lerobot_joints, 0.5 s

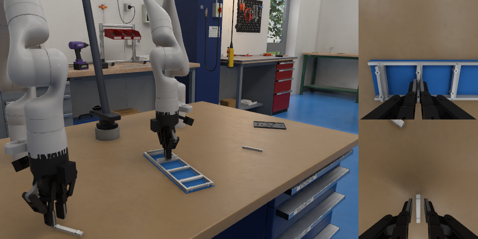R joints -11 39 -3 108 3 33 33, 490 -397 43, 0 0 -100, -44 90 0, 24. L joints 58 41 20 108 -21 36 78, 371 20 38, 0 1 -100, 97 -24 0, 4. Camera 1093 -584 408, -71 65 -26, 67 74 1
{"right_j1.pos": -11.0, "right_j2.pos": 38.8, "right_j3.pos": -2.8, "right_j4.pos": 107.9, "right_j5.pos": 3.0, "right_j6.pos": 33.4, "right_j7.pos": 32.7, "right_grip.pos": 28, "left_j1.pos": 58.4, "left_j2.pos": 40.6, "left_j3.pos": 19.7, "left_j4.pos": 107.7, "left_j5.pos": -21.2, "left_j6.pos": 35.6, "left_j7.pos": 78.1, "left_grip.pos": 5}

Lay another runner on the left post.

{"right_j1.pos": -11.0, "right_j2.pos": 40.8, "right_j3.pos": -2.7, "right_j4.pos": 108.4, "right_j5.pos": 3.2, "right_j6.pos": 30.8, "right_j7.pos": 32.7, "right_grip.pos": 28, "left_j1.pos": 58.4, "left_j2.pos": 40.6, "left_j3.pos": 19.7, "left_j4.pos": 107.7, "left_j5.pos": -21.2, "left_j6.pos": 35.6, "left_j7.pos": 78.1, "left_grip.pos": 0}
